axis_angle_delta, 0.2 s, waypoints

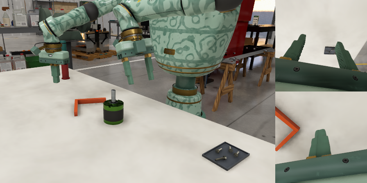R 545 -274 102, 0 0 -100, 52 -86 0, 0. L 436 119 176, 0 34 -94, -96 25 9, 64. Base. Camera 915 600 367, -66 -68 -33, -72 69 3

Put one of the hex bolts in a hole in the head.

right position: 0.0 0.0 0.0
left position: -1.1 4.3 0.3; rotation: 0.14 0.15 0.98 15.9
